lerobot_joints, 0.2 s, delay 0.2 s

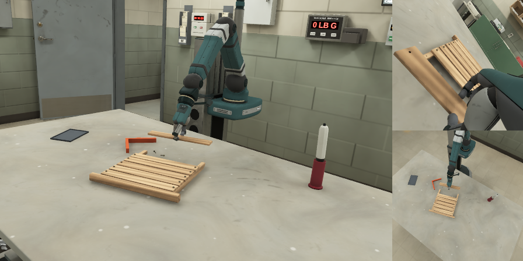R joints 80 32 101 9 -10, 174 -595 72, -10 -3 -99, 31 -95 -1, 20, tips 17 22 107, 17 70 107, 6 45 63. Torso joints 508. Base. Camera 977 -1580 501, -57 77 -29, 79 60 6
{"j1.pos": 80.0, "j2.pos": 32.1, "j3.pos": 101.5, "j4.pos": 9.2, "j5.pos": -10.2, "grip.pos": 21, "thumb_x.pos": 16.9, "thumb_y.pos": 22.0, "thumb_z.pos": 106.8, "index_x.pos": 16.9, "index_y.pos": 69.9, "index_z.pos": 107.4, "middle_x.pos": 6.3, "middle_y.pos": 44.8, "middle_z.pos": 62.5, "t1.pos": 507.7, "forward.pos": 0.0, "left.pos": 0.0, "turn_left.pos": 0.0}

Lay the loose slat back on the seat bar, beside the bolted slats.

{"j1.pos": 79.6, "j2.pos": 39.7, "j3.pos": 88.2, "j4.pos": 14.9, "j5.pos": -6.8, "grip.pos": 5, "thumb_x.pos": 17.3, "thumb_y.pos": 31.8, "thumb_z.pos": 103.2, "index_x.pos": 19.1, "index_y.pos": 59.3, "index_z.pos": 103.2, "middle_x.pos": 6.3, "middle_y.pos": 44.8, "middle_z.pos": 62.4, "t1.pos": 507.7, "forward.pos": 0.0, "left.pos": 0.0, "turn_left.pos": 0.0}
